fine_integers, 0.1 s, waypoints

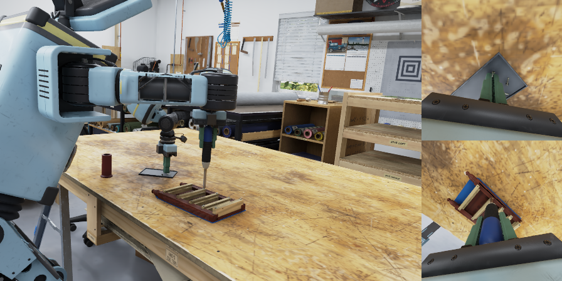R 516 -216 195, 0 0 -100, 87 -49 0, 32. L 571 97 15, 0 1 -100, -26 -97 -1, 2. Base. Camera -310 -1119 447, 67 72 -19, 74 -67 6
51610,-21600,19479,-27109,-15817,-11,3191,57119,9722,1513,-31075,4118,32,218,0,0,0

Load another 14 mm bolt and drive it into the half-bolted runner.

51654,-21634,19028,-27099,-15833,-18,6,57140,9693,1434,-31045,4301,13,349,32,-26,-1
